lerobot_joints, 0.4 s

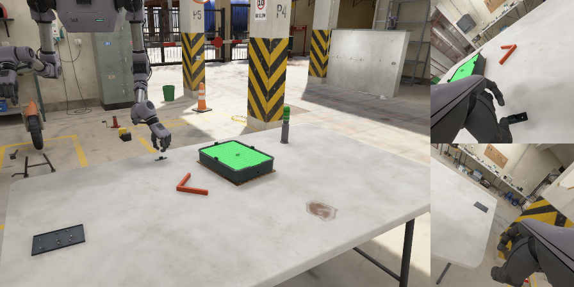R joints -14 7 130 11 -75 -5, 402 -267 321, 9 2 -100, 98 17 9, 18, tips 15 23 124, 22 69 125, 5 44 74, -11 40 66, -27 38 60. L joints -12 0 69 -44 -38 77, 348 336 44, 0 0 -100, -70 -72 0, 11, tips 16 -28 109, 22 -65 110, 5 -44 74, -11 -40 66, -27 -38 60. Torso joints 676. Base. Camera 1792 491 641, -93 7 -37, 8 100 -1
{"right_j1.pos": -13.6, "right_j2.pos": 6.5, "right_j3.pos": 130.4, "right_j4.pos": 10.8, "right_j5.pos": -74.7, "right_j6.pos": -4.9, "right_grip.pos": 19, "right_thumb_x.pos": 15.0, "right_thumb_y.pos": 23.1, "right_thumb_z.pos": 124.4, "right_index_x.pos": 22.5, "right_index_y.pos": 69.0, "right_index_z.pos": 125.1, "right_middle_x.pos": 5.0, "right_middle_y.pos": 43.5, "right_middle_z.pos": 74.3, "right_ring_x.pos": -11.3, "right_ring_y.pos": 40.0, "right_ring_z.pos": 66.2, "right_little_x.pos": -27.1, "right_little_y.pos": 37.7, "right_little_z.pos": 59.6, "left_j1.pos": -11.9, "left_j2.pos": 0.3, "left_j3.pos": 69.1, "left_j4.pos": -43.9, "left_j5.pos": -38.4, "left_j6.pos": 76.8, "left_grip.pos": 12, "left_thumb_x.pos": 15.8, "left_thumb_y.pos": -27.9, "left_thumb_z.pos": 108.8, "left_index_x.pos": 22.5, "left_index_y.pos": -64.8, "left_index_z.pos": 109.9, "left_middle_x.pos": 5.0, "left_middle_y.pos": -43.8, "left_middle_z.pos": 74.2, "left_ring_x.pos": -11.3, "left_ring_y.pos": -40.0, "left_ring_z.pos": 66.5, "left_little_x.pos": -27.1, "left_little_y.pos": -37.8, "left_little_z.pos": 59.5, "t1.pos": 675.9, "forward.pos": 0.0, "left.pos": 0.0, "turn_left.pos": 0.0}

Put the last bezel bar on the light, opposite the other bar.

{"right_j1.pos": -13.6, "right_j2.pos": 6.6, "right_j3.pos": 130.4, "right_j4.pos": 10.9, "right_j5.pos": -74.7, "right_j6.pos": -4.9, "right_grip.pos": 19, "right_thumb_x.pos": 14.8, "right_thumb_y.pos": 23.1, "right_thumb_z.pos": 124.4, "right_index_x.pos": 22.2, "right_index_y.pos": 69.2, "right_index_z.pos": 125.2, "right_middle_x.pos": 5.0, "right_middle_y.pos": 43.6, "right_middle_z.pos": 73.8, "right_ring_x.pos": -11.6, "right_ring_y.pos": 39.5, "right_ring_z.pos": 66.2, "right_little_x.pos": -27.1, "right_little_y.pos": 37.7, "right_little_z.pos": 59.7, "left_j1.pos": -10.1, "left_j2.pos": 0.6, "left_j3.pos": 62.7, "left_j4.pos": -48.1, "left_j5.pos": -35.1, "left_j6.pos": 82.6, "left_grip.pos": 12, "left_thumb_x.pos": 15.8, "left_thumb_y.pos": -28.2, "left_thumb_z.pos": 108.1, "left_index_x.pos": 22.5, "left_index_y.pos": -64.8, "left_index_z.pos": 109.9, "left_middle_x.pos": 5.0, "left_middle_y.pos": -43.8, "left_middle_z.pos": 74.3, "left_ring_x.pos": -11.3, "left_ring_y.pos": -40.5, "left_ring_z.pos": 66.3, "left_little_x.pos": -27.0, "left_little_y.pos": -37.7, "left_little_z.pos": 59.8, "t1.pos": 676.0, "forward.pos": 0.0, "left.pos": 0.2, "turn_left.pos": 0.0}
